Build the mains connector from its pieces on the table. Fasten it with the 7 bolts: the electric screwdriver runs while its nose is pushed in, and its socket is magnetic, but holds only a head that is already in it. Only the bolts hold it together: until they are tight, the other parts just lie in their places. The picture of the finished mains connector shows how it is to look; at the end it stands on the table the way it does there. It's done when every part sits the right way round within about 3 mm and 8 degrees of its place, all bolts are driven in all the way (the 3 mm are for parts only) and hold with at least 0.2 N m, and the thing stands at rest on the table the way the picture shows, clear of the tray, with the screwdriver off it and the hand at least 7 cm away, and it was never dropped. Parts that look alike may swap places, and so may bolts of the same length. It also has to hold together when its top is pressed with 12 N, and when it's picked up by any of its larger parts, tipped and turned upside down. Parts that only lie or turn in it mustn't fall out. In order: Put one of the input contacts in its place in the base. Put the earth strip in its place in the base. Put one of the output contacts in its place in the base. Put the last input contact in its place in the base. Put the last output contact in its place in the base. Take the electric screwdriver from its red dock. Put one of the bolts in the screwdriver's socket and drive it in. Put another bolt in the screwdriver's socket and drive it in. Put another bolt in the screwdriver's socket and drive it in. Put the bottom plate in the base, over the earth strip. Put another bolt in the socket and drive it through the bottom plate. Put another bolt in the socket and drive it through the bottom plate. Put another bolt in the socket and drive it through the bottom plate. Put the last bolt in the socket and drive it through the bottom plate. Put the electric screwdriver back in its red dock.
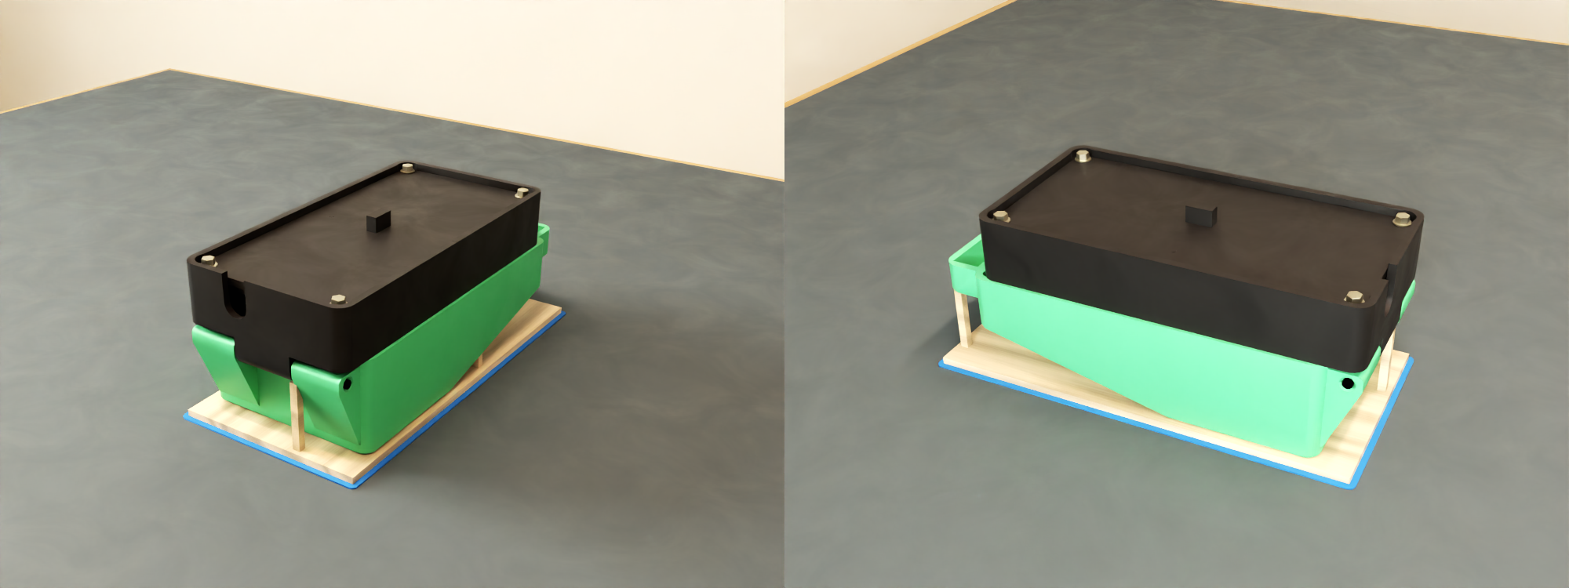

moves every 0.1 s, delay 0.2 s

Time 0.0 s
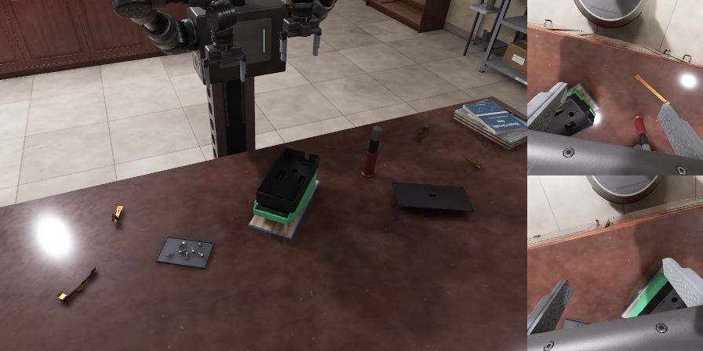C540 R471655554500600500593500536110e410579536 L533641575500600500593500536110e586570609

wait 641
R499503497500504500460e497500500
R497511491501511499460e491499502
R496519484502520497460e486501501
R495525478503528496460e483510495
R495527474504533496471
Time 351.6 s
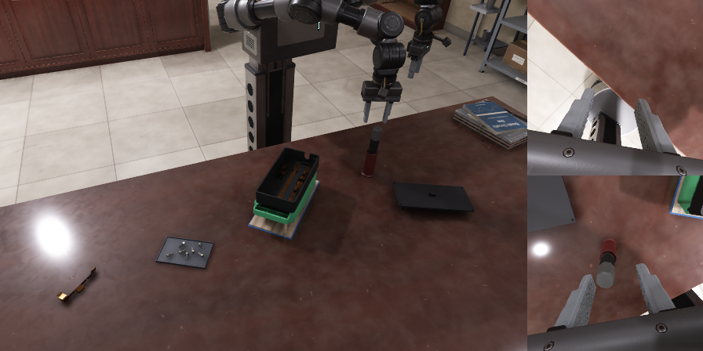C540 R600672526500600501400500497050e541587550 L650672614500600500445500416050e676585666

R509499507 L502499510500498500500 B492500578
R507500507499498500500 L501500509500498500500 B492499583
R506499507 L501500509500498500500 B492499585
R505499506500498499500 L500499507 B492499586
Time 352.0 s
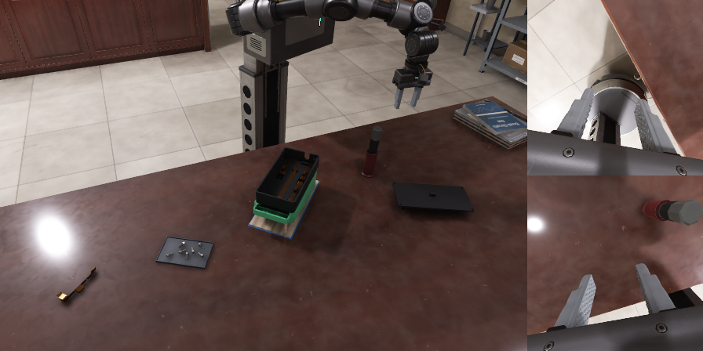C540 R629672552500600501404500472050e566589564 L656672650500600500468499405050e668586707

R503500504 L499499505 B492499587
R502500503500499500500 L499500504 B492499589
R502500503 L498500503500499500500 B492499591
R501499503 L499499503 B492499590
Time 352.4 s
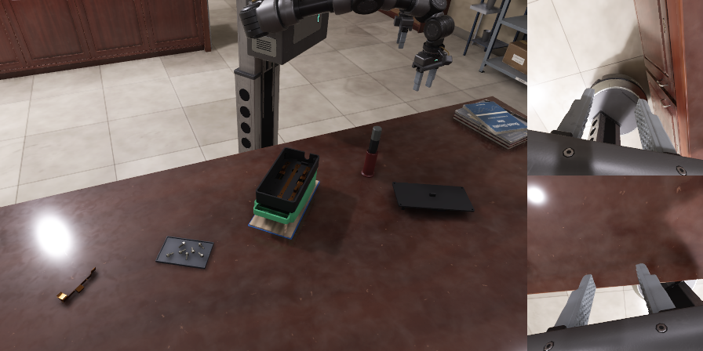C540 R652672587500600501415500447050e588590583 L652672689500600500494499400050e649587748

B492499589
B492499588
R499500497 L499499498 B491499588
R499500497 L500500497 B492499585
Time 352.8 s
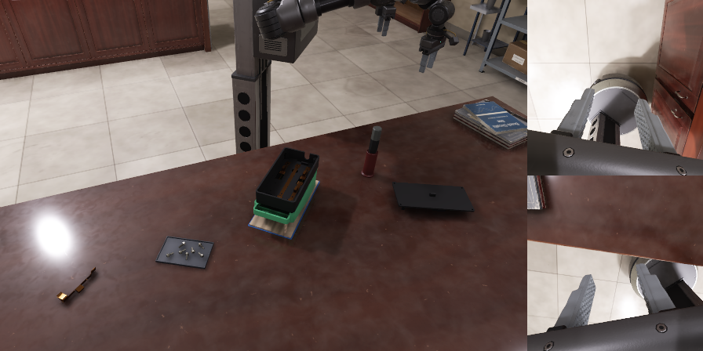C540 R665672626500600500432500427050e603590606 L638672724500600499520499402050e620587780

R499500497 L501500497 B492499584
R499499496 L502500496501501500500 B493499582
R499500493500501500500 L503500496 B493499579
R499499491500502500500 L503499494500502500500 B493499574
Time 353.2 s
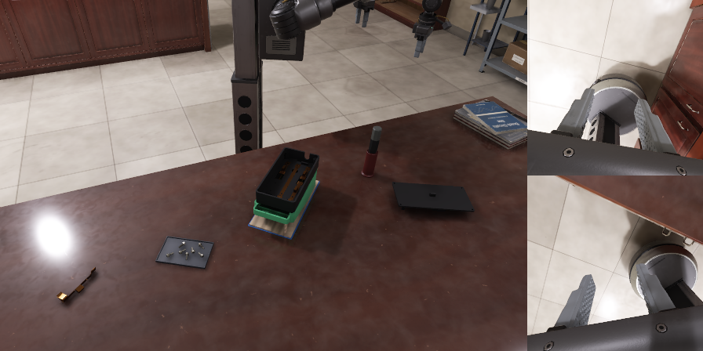C540 R667672663500600500451500413050e612590628 L617672752500600499543500410050e587587802

R500500489500502500500 L505499493e505495494 B493499570
R501499489500502500500 L506499492500502500500 B494499565
R501500488500502500500 L507500492500502500500 B495499560
R502500487501502500500 L509500491500503500500 B495500556
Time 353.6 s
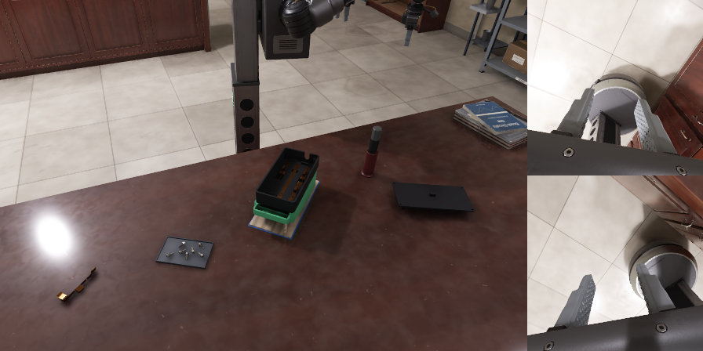C540 R662672691500600500467500405050e616588646 L597672769500600499559500419050e558585812

R503500486501502500500 L510500492 B496500551
R503499486500503500500 L510499492500502500500 B496500545
R503500486500503500500 L510499492500503500500 B496500539
R504500486500503500500 L510500492 B497500534
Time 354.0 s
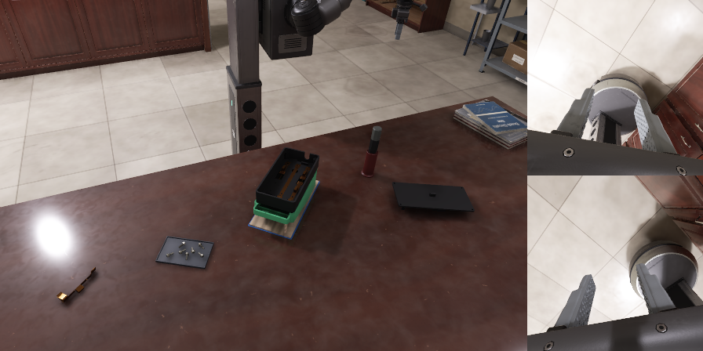C540 R656672708500600500479500402050e620587656 L583672778500600499568500427050e538584815

R505500484500503500500 L511500492500503500500 B498500527
R505500484500503500500 L512500492500503500500 B498500521
R506500483500503500500 L513500492500503500500 B499500514
R505500483500503500500 L513499491501503499500 B500500508
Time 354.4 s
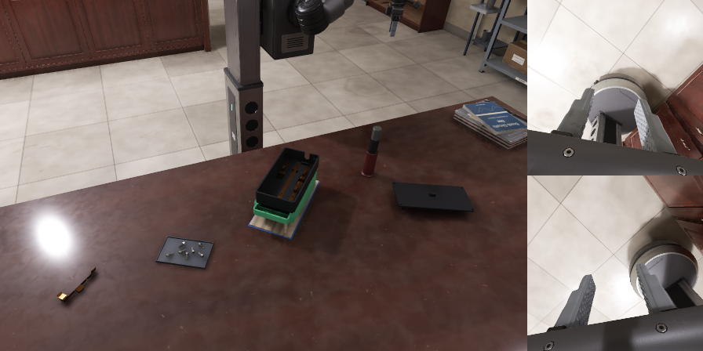C540 R653672714500600500483500401050e622586659 L577672781500600499571500429050e530583815

R505500483500503500500 L513499491501503500500 B498500503
R505501485500503500500 L512500492500503500500 B492500500
R503500488 L508500494 B485500499
R500498492500501500500 L503499496500502499500 B476500499
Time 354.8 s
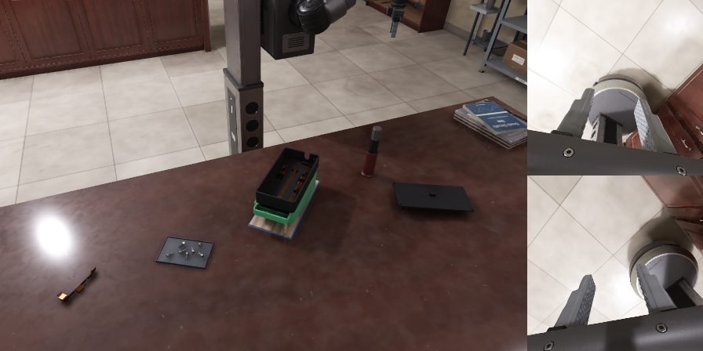C540 R654672709500600500480500402050e624585655 L579672778500600500569500428050e532583812

B468500499
R497498498 L498498499 B460500499
L499499499 B453500499
B447500499
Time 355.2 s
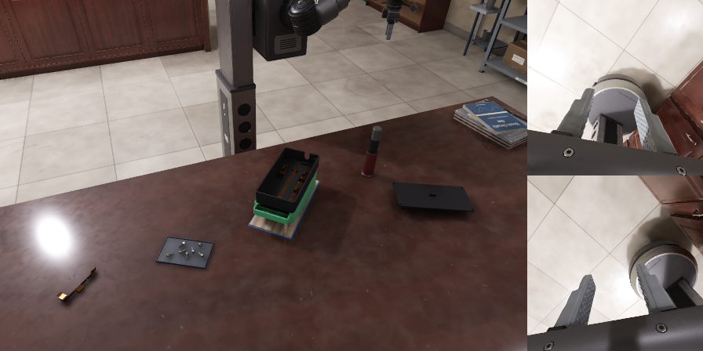C540 R642672703500600500479500402050e614584648 L569672773500600500568500426050e521583807

B441500499
B436500499
L498499500 B431500500
R498498501 L497499500 B429500500
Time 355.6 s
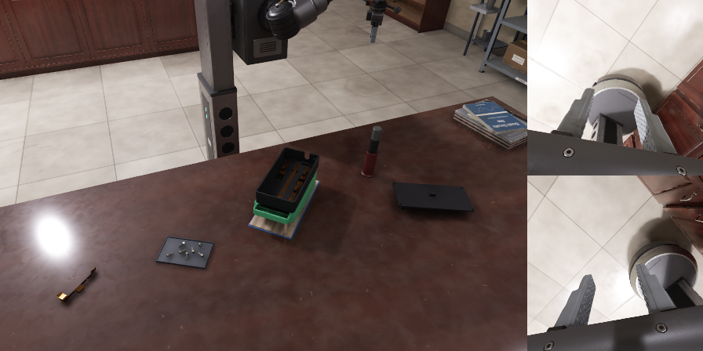C540 R621672693500600500479500402050e592584639 L547672763500600500568500426050e500583797

B427500500
R500500500 B426500500
B425500500
B426500500
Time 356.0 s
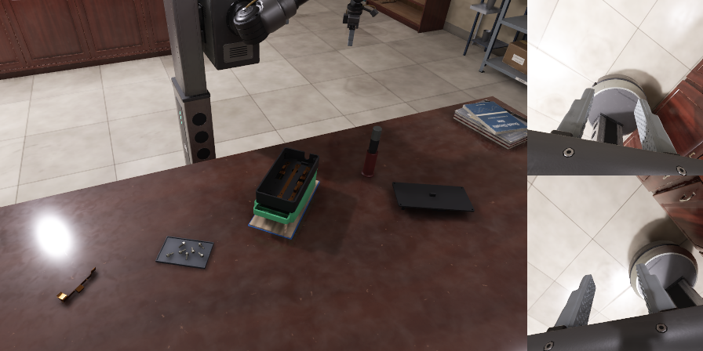C540 R592672682500600500479500402050e564584627 L519672752500600500568500426050e472583786

B427500500
B430500500
B435500500
B438500500
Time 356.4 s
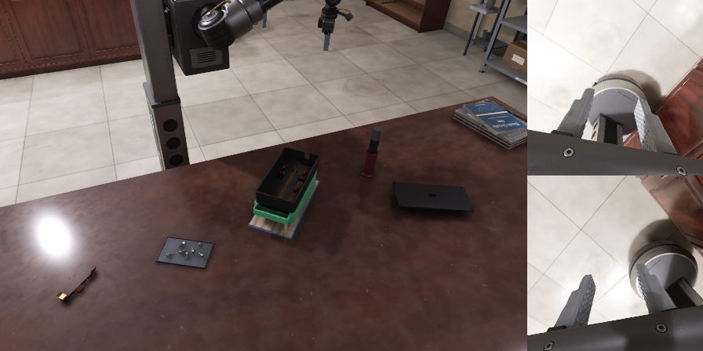C540 R564671670500600500479500402050e536584616 L491672740501600500568499426050e444583774

B444500500
B451500500
B457500500
B465500500
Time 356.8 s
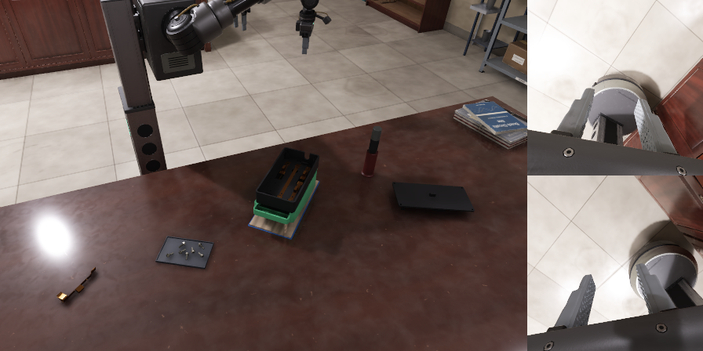C540 R542671661500600500479500402050e514584606 L469672731501600500568499426050e422583765

B473500500
B481500500
B489500500
hold
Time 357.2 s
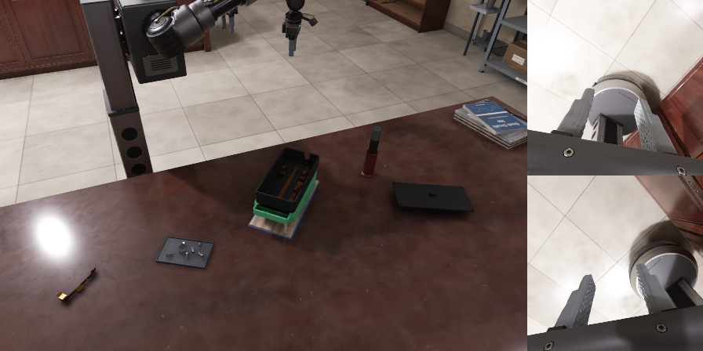C540 R531671656500600500479500402050e503584602 L458672726501600500568499426050e411583760

R501501501 L501500501
hold
R500500501 L499500500500499500500
hold
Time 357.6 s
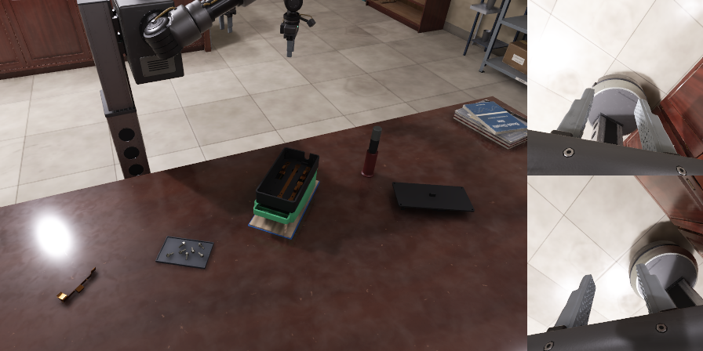C540 R531672656500600500479500402050e502584601 L457672726500600500567500426050e410583760

hold
hold
L501500500
hold
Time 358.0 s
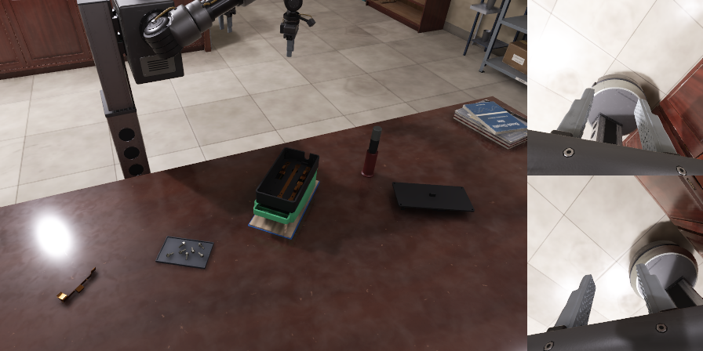C540 R531672656500600500479500402050e502585601 L457672726501600500568499427050e410583760

R500500499 L501500500
L499500500
R500500500
hold
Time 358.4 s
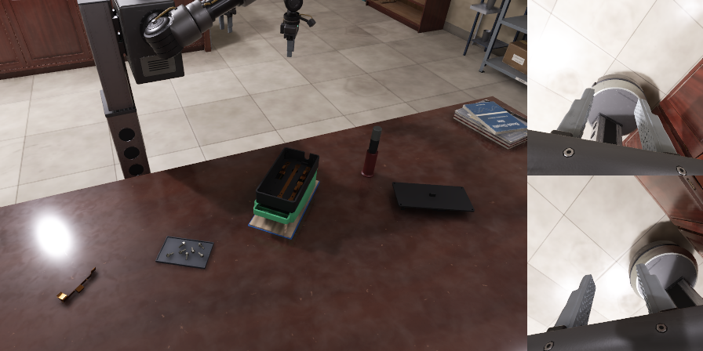C540 R531672656500600500479500402050e502585601 L457672726500600500568500427050e410583760

hold
hold
R500499499 L501499499 B500500497
R501499495500501500500 L504499497500501500500 B500500488
R503500487500503500500 L510499493500502500500 B500500478
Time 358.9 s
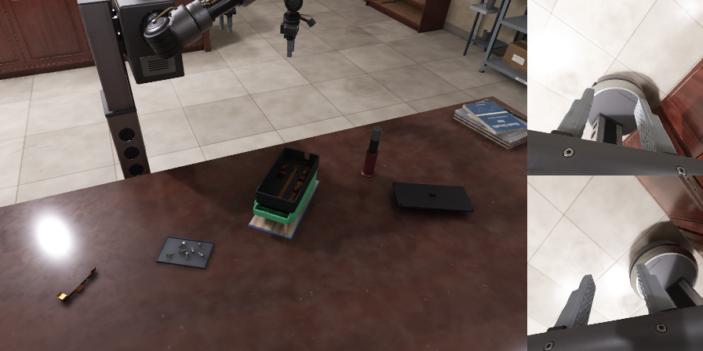C540 R531672656500600500479500402050e502585601 L457672726500600500568500427050e410583760

R505500481500503500500 L514500489500503500500 B500500477
R504500487 L509500492 B502500487
R500500503500499500500 L497500502500500500500 B511500497
R495500518500497500500 L487501511500497500500 B525500501
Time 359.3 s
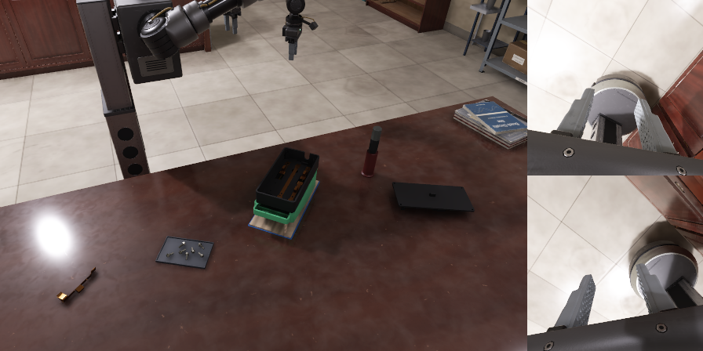C540 R534672643500600500471500404050e503584590 L467672719501600500562499422050e422582756

R496501521 L489502514 B537500501
R502503513 L498503508 B539500501
L503501501 B531500501
R500500497500499500500 B516500501
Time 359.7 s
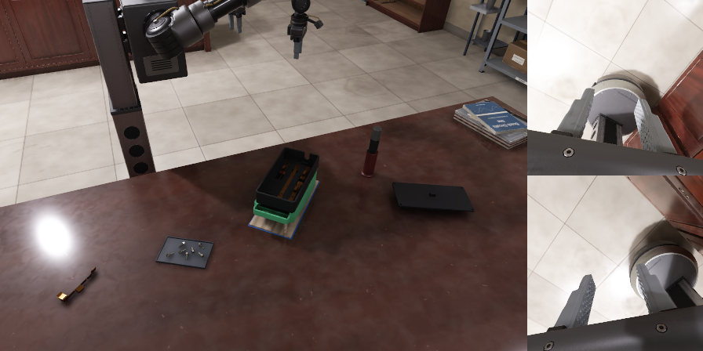C540 R542671652500600500474500404050e513585599 L473672726501600500564499423050e430583763

hold
R489494498
R490494497
hold
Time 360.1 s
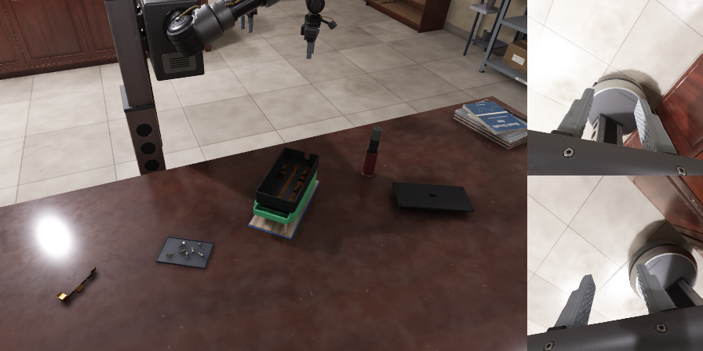C540 R551673655499600500475499403050e517584601 L480673728500600500564500423050e433583764

L507503500
R509507500500501501500
L504502500
L497498499
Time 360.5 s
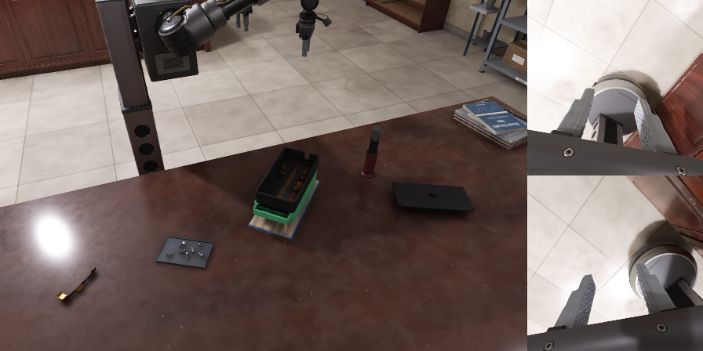C540 R549672654500600500475500403050e517585601 L479672727500600500564500423050e433583764

R494496500 L495497499
hold
R502502500 L502501500
hold
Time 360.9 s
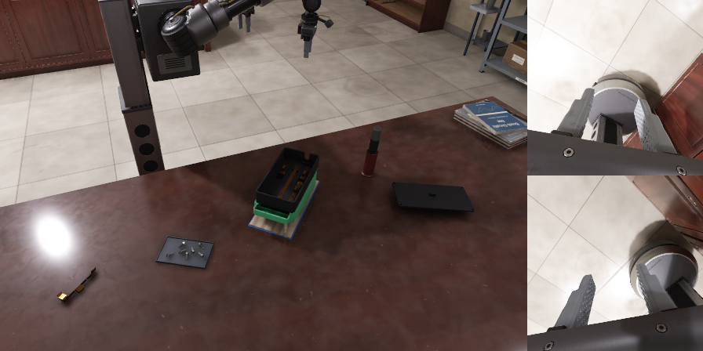C540 R548671654500600500474500403050e517585601 L478672727501600500564500423050e433583764

R501500499
hold
hold
R500500498 L501500499 B501500495
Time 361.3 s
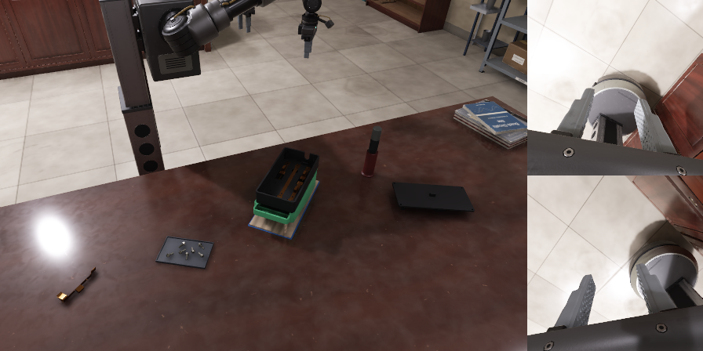C540 R549672654500600500474500403050e517585601 L479672727500600500564500423050e434583764

R502501493500501500500 L506500496500501500500 B504500485
R505500483500503500500 L513500491500503500500 B506500472
R507500474500505500500 L519500485500505500500 B509500460
R506501469500506500500 L521500481500506501500 B511500450
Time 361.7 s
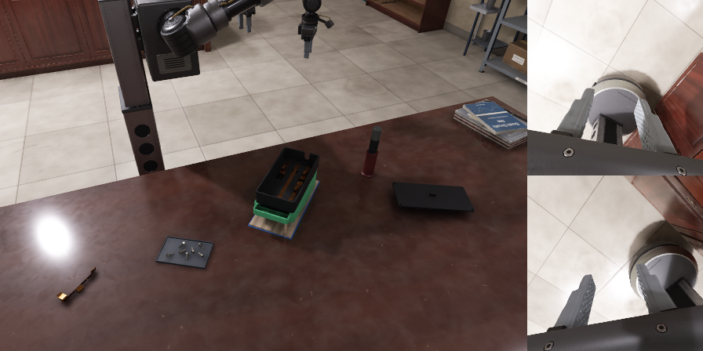C540 R550671649500600500471500404050e519584594 L483672725501600500561499421050e443583761

R503501470501506501500 L519499480501505500500 B513499441
R501500472501505501500 L516500482500505500500 B515499432
R499499475500504500500 L513500483500505500500 B516499426
R498499479500504500500 L510500486500504500500 B517499422
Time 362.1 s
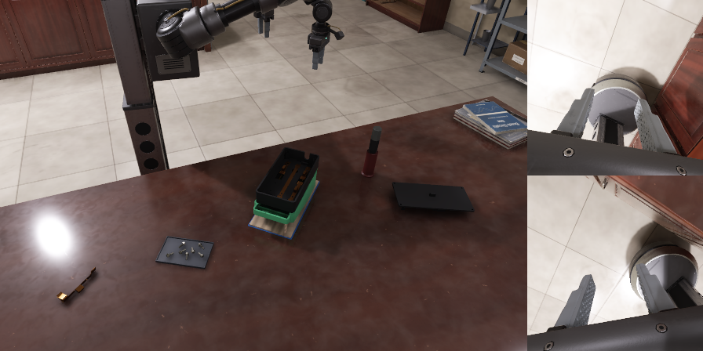C540 R558672615500600500449500414050e519583564 L510672704500600500542500409050e478582746

R497500485500503500500 L507499488 B518499419
R497499489500502500500 L504499491500502499500 B518499418
R497499493 L502499494 B518499418
R498499497 L500500498500501500500 B517499420
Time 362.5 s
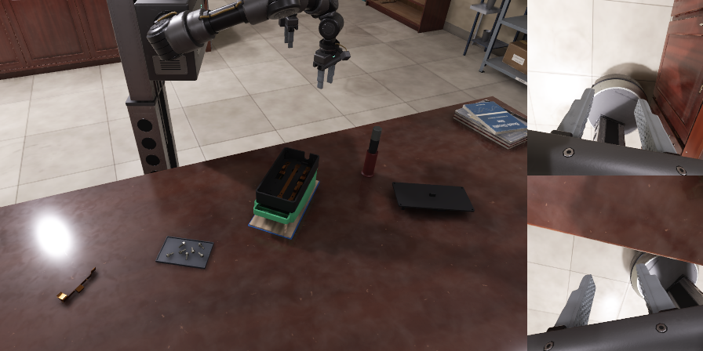C540 R558672574500600501428500430050e509583533 L536672673500600500516500401050e514582722

R500500502 L499499502 B517499426
R503500507500499500500 L497500507500499500500 B515499432
R506500513500498500500 L497500512500497500500 B513499440
R509499516500497500500e507498518 L497500516500496500500 B511499450
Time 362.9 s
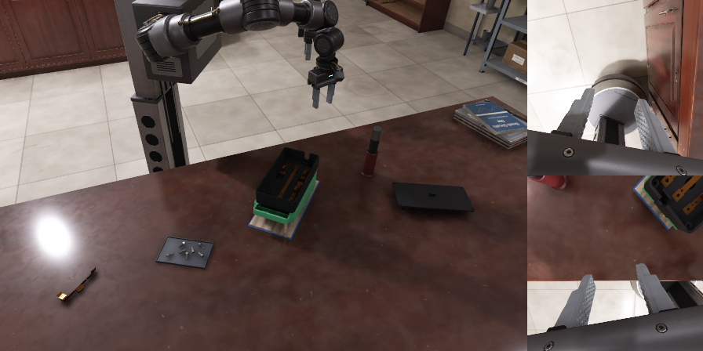C540 R551672540500600501414500448050e495583513 L551672642500600500493500400050e540582696

R511499520499496500500 L497499520500496500500e495498518 B509499461
R514499522499495500500 L497499524500495500500 B506500472
R515499525500494500500 L497500527500495500500 B503500484
R517499526500494500500 L496500528500494500500
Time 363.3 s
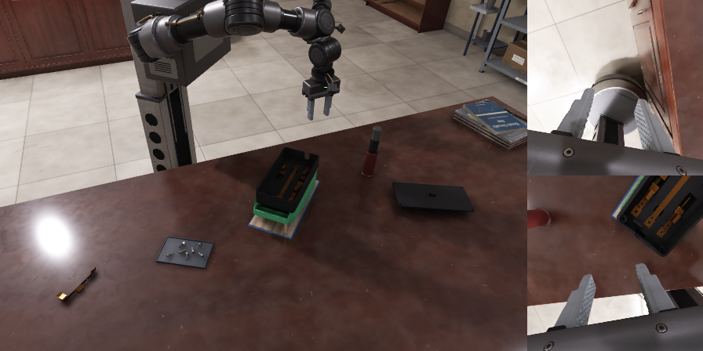C540 R547672527500600500410500456050e489583511 L557672628500600500484500401050e551582686

R515499525500495500500 L496500526500495500500
R512500519500496499500 L497500519499496500500
R507500511 L498500511500498500500
R503500504500499500500 L499499504
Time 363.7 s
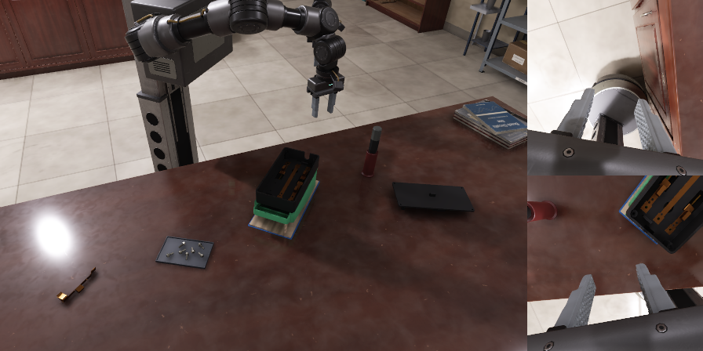C540 R552672535500600500413500452050e493584520 L556672636500600500489500401050e550583695

hold
R500500499
hold
hold
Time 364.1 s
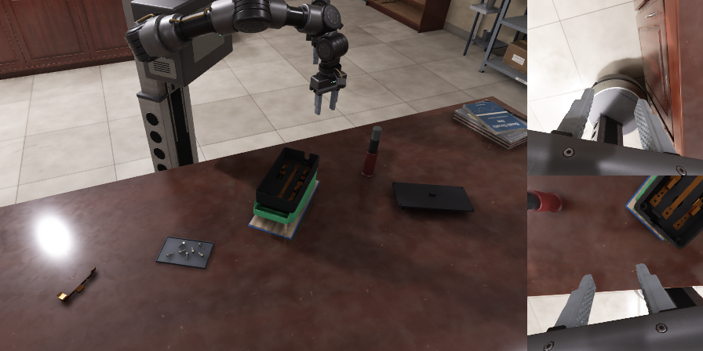C540 R553672536500600500413500450050e494585522 L556672638500600500491500400050e550583696

hold
hold
hold
hold
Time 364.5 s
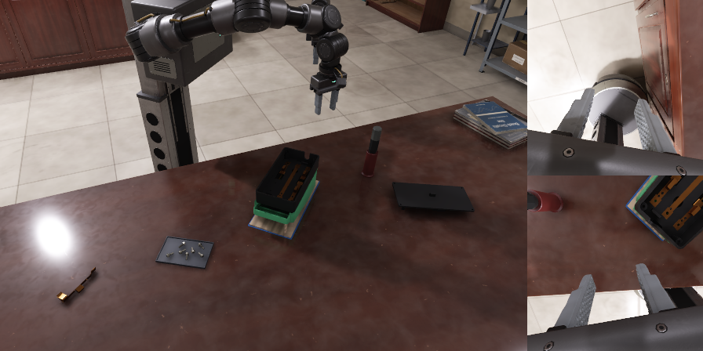C540 R554672536500600500413500450050e494585522 L556672638500600500491500400050e550583696

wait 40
R499500499
R492502494499501500500
R482505487498502499500
R471508477498503499500
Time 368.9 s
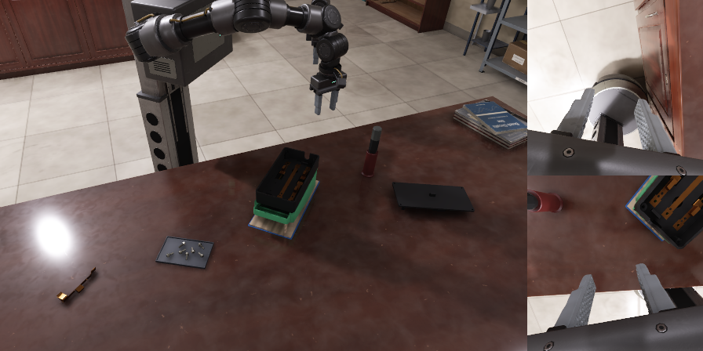C540 R553672536500600500413500450050e494585520 L556672638500600500491500400050e550583696

R463511468498504498500
R458512464498505498500
R456512464497506499500
R456510464497506499500e469497461
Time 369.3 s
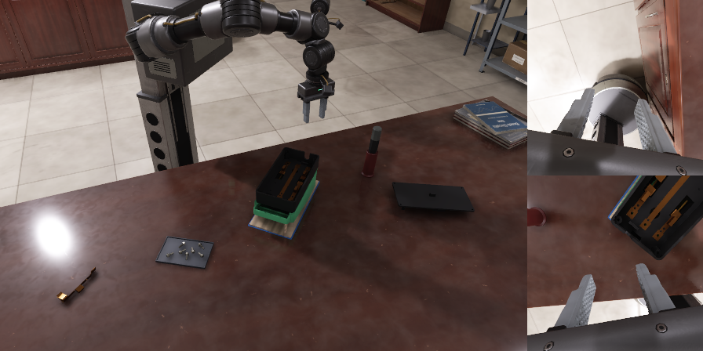C540 R539676525502600496411500455050e485584503 L556672638500600500491500400050e550584696

R456509464497507499500
R455509466498507499500
R454511467498508500500
R454512466498508500500
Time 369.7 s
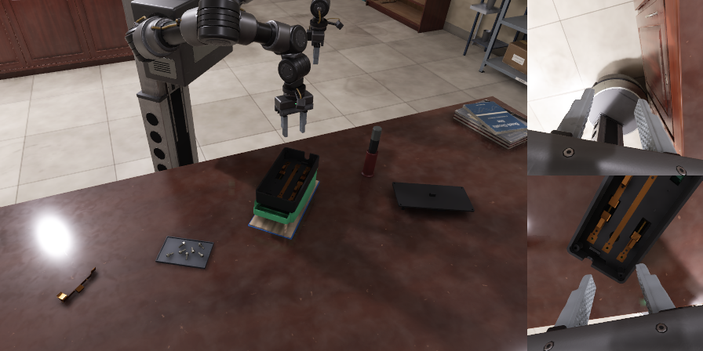C540 R522680511504600492407501464050e472583488 L556672638500600500491500400050e550584696

R455512466498508500500e463505470
R455511466498508500500
R456511466498509500500
R456511466499509500500e455519470
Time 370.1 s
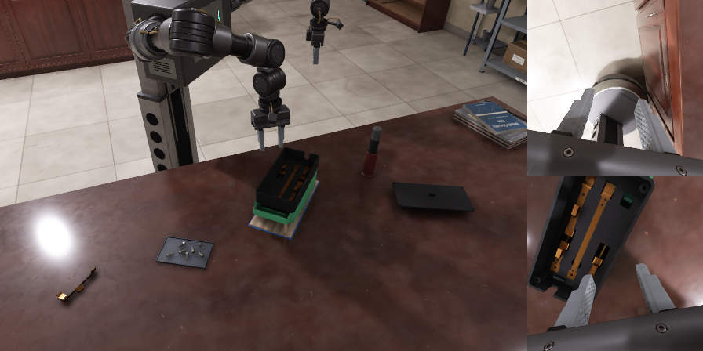C540 R504685497503599489403501474050e457586475 L556672638500600500491500400050e550584696

R455511466499509500500
R455512465500510500500
R454512465500510500500
R454512466500510501500
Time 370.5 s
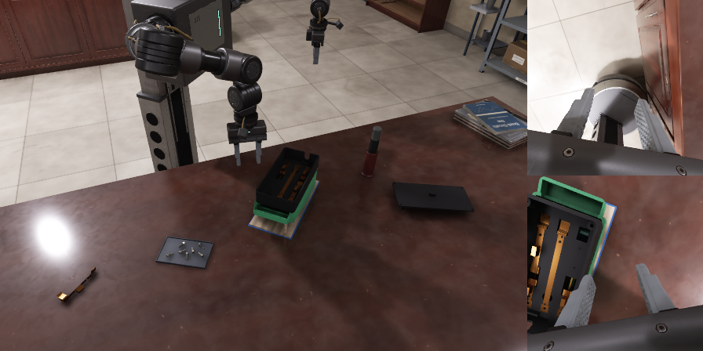C540 R486689483502599488401501487050e438593464 L556672638500600500491500400050e550583696

R455511467500510502500
R455511467501510502500e451515491
R455511466502510502500
R456511466502509502500
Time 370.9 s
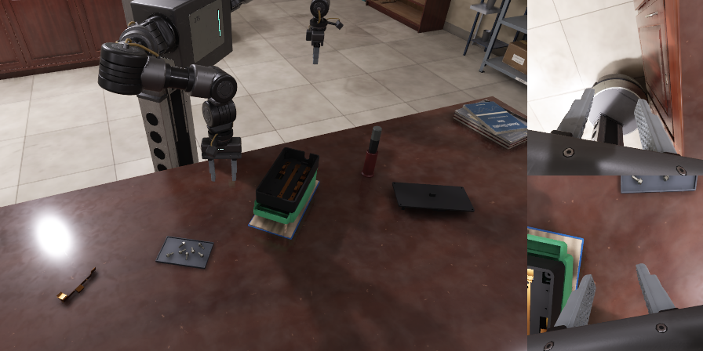C540 R468694470499599489400499501050e417600459 L556672638500600500491500400050e550583696

R455511466502510503500
R455510467502510503500
R456510467502510503500
R456510467502509504500
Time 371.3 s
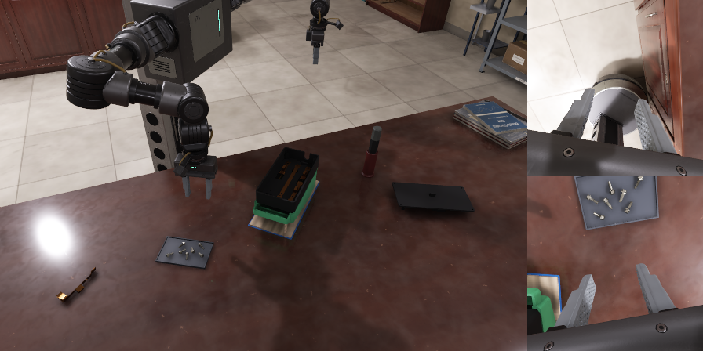C540 R450698456495600493401496514050e398608458 L556672638500600500491500400050e550583696

R455510466503509505500
R456510466503509505500
R456511466503509505500
R455511466503508505500
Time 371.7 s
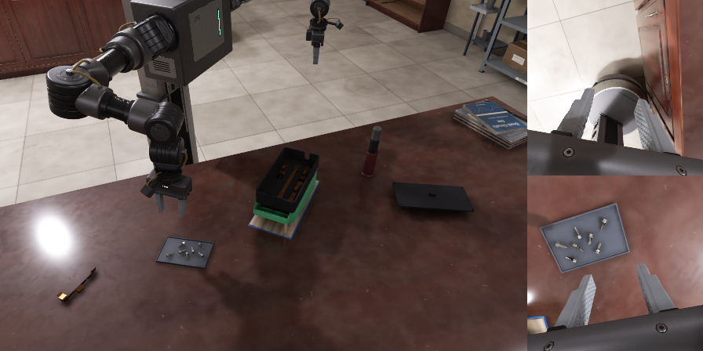C540 R433702443489599499404490526050e386614460 L556672638500600500491500400050e550583696

R455511466503508505500
R456511466502507505500
R455511465502507506500e508506498
R456511466503507506500
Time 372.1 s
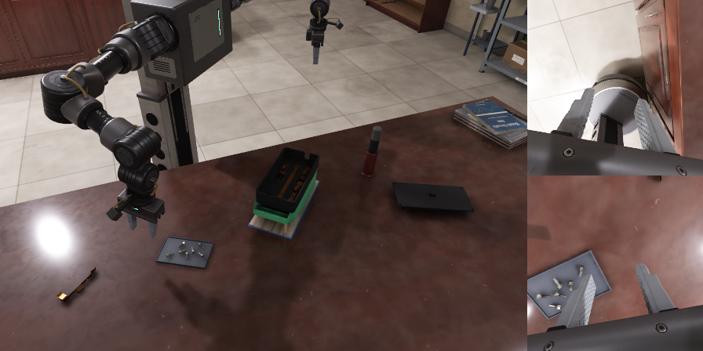C540 R415707430483598505408482536050e383617461 L556672638500600500491500400050e550583696

R457511467503506506500
R457511467503506506500
R456512468503505505500
R463511473502504504500e546528495
